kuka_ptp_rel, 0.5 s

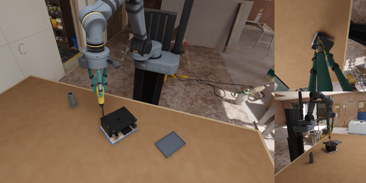R joints 16 3 16 104 -19 70 19, 529 -147 273, 1 0 -100, -83 -55 -1, 34. Torso joints 770. Base. Camera 998 124 704, -76 -16 -63, -26 96 8

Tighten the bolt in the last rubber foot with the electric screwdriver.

PTP_REL {A1 -0.08, A2 0.12, A3 0.42, A4 0.64, A5 0.42, A6 -1.27, A7 0.38}
GRIP(0.0)
